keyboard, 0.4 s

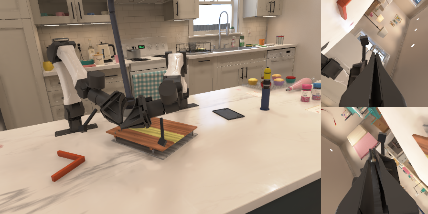R -159 271 709, 76 26 -60, 12 84 53, 14. L -141 280 691, -98 18 -6, -12 -85 -52, 2. Camera 412, -2 30 95, 100 7 0

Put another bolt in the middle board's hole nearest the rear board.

R> d1 f1 w2 x5 L> x2
